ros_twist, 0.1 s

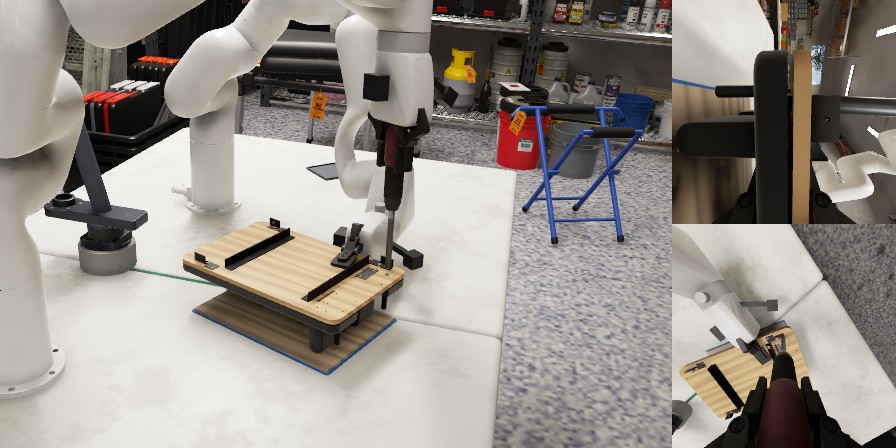R 512 -7 285, 3 -9 -100, 75 -66 9, 34. L 448 -18 82, -14 -99 -2, -1 -2 100, 24. Camera 670 -1010 610, -22 89 -40, 96 26 5

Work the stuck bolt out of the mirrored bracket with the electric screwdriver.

right_twist: {linear: {x: -0.015, y: -0.010, z: 0.000}, angular: {x: -0.03, y: -0.03, z: 1.02}}
right_gripper: {position: 0.001}
left_twist: {linear: {x: -0.001, y: 0.000, z: 0.000}, angular: {x: 0.00, y: 0.00, z: 0.00}}
left_gripper: {position: 0.000}
